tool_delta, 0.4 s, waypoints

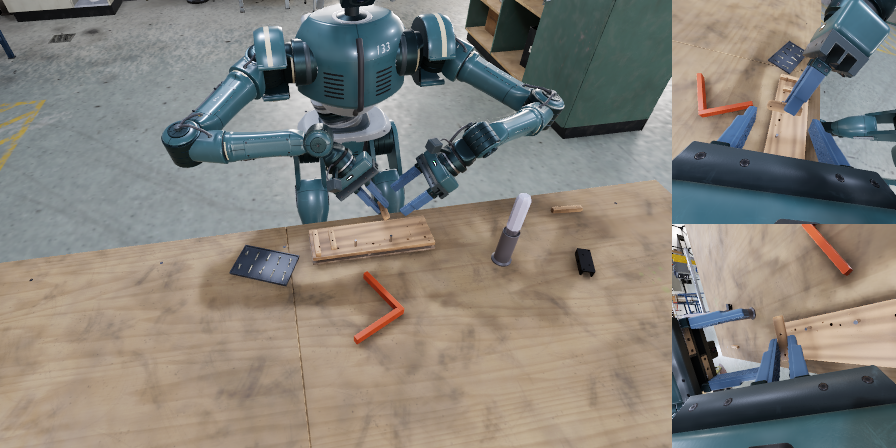R 90 673 742, 66 72 -22, -75 65 -12, 12. L 137 647 738, -76 64 -13, -16 1 99, 74. Base. Camera 819, -1 70 71, 100 2 0

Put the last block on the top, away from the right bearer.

R497497505498500499488 L500498492500498500504 B500500500
